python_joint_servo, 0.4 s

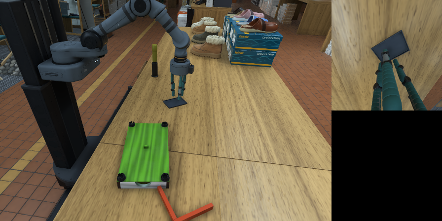R joints -7 3 49 89 -13 49 34, 637 55 38, 0 0 -100, -68 -74 0, 42. Torso joints 705. Base. Camera 708 -931 610, -12 81 -57, 99 15 2
arm.servo_j([-0.130, 0.050, 0.863, 1.546, -0.221, 0.855, 0.592])
arm.gripper.move(0.042)
torso.move(0.705)
base.move(0.000, 0.000, 0.000)

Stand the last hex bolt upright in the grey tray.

arm.servo_j([-0.133, 0.054, 0.869, 1.548, -0.219, 0.845, 0.609])
